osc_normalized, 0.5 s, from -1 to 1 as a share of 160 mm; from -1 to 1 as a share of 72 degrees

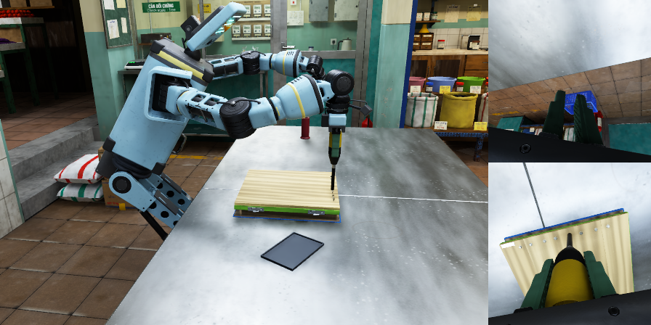R 575 -520 175, -1 0 -100, -26 -97 0, 37. L 775 293 174, 40 34 -85, -64 77 0, 13. Base. Camera 214 -1663 563, 7 94 -34, 100 -8 -3

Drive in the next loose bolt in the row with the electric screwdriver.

[-0.036, -0.138, 0.078, 0.000, 0.000, 0.000, 1.00, 0.000, 0.000, 0.000, 0.000, 0.000, 0.000, 0.76, 0.000, 0.000, 0.000]
